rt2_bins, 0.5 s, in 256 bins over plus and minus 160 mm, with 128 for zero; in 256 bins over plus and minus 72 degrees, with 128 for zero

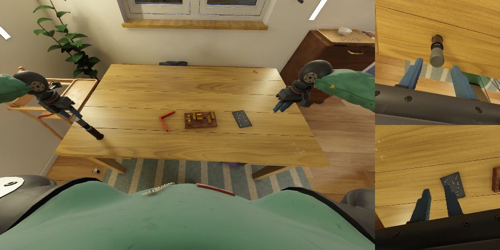R 560 -447 270, 0 1 -100, -11 99 1, 26. L 493 616 241, 0 0 -100, 1 -100 0, 54. Camera 127 4 765, 54 2 -84, 4 -100 0

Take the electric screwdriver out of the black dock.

0 128 128 128 128 128 128 195 128 129 81 128 128 128 149
